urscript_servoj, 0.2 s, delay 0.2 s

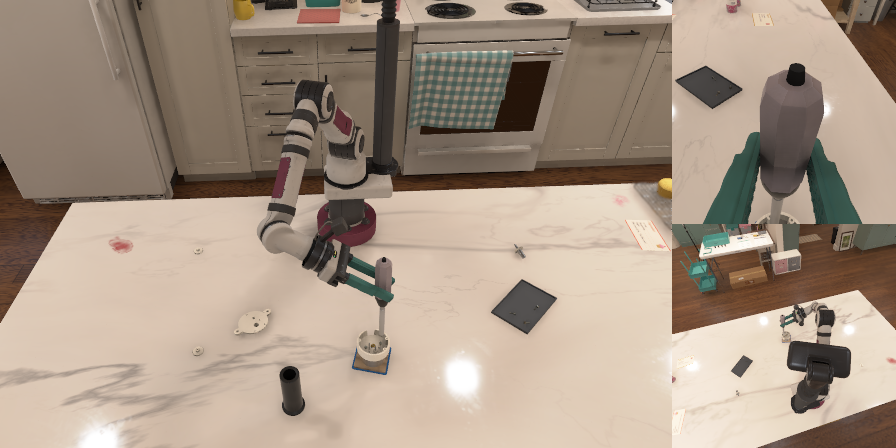R joints 20 39 93 34 93 21, 451 60 225, 16 86 -48, 98 -18 0, 32. Camera 1133 -48 964, -77 1 -64, 3 100 -2
servoj([0.3472, 0.6742, 1.6234, 0.5947, 1.6267, 0.3659])
rq_move(154)

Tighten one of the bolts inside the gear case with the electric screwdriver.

servoj([0.3464, 0.6872, 1.6291, 0.6047, 1.6140, 0.3556])
rq_move(254)
